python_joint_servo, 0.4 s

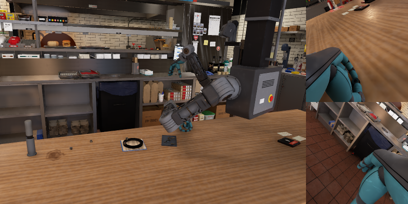R joints 63 -22 -16 84 -13 -115 19, 597 14 373, 0 0 -100, 100 -1 0, 96, tips 15 -12 123, 21 106 124, 4 106 125, -13 107 122. L joints 42 33 -59 93 92 -92 -67, 379 94 -3, -23 11 -97, 53 85 -3, 4, tips 18 -33 106, 18 -59 108, 7 -44 67, -10 -41 59. Torso joints 280. Base. Camera -581 1252 623, 73 -63 -27, -65 -76 3
right.servo_j([1.101, -0.389, -0.284, 1.459, -0.227, -2.005, 0.336])
right.gripper.move(0.096)
right.move_thumb(0.015, -0.012, 0.123)
right.move_index(0.021, 0.106, 0.124)
right.move_middle(0.004, 0.106, 0.125)
right.move_ring(-0.013, 0.107, 0.122)
left.servo_j([0.724, 0.572, -1.035, 1.626, 1.610, -1.606, -1.174])
left.gripper.move(0.004)
left.move_thumb(0.018, -0.033, 0.106)
left.move_index(0.018, -0.059, 0.108)
left.move_middle(0.007, -0.044, 0.067)
left.move_ring(-0.010, -0.041, 0.059)
torso.move(0.280)
base.move(0.000, 0.000, 0.000)

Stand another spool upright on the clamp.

right.servo_j([1.099, -0.388, -0.285, 1.461, -0.227, -2.006, 0.336])
left.servo_j([0.700, 0.560, -1.005, 1.623, 1.588, -1.624, -1.176])
left.gripper.move(0.000)
left.move_thumb(0.018, -0.038, 0.104)
left.move_index(0.019, -0.052, 0.105)
left.move_middle(0.007, -0.044, 0.063)
left.move_ring(-0.010, -0.042, 0.057)
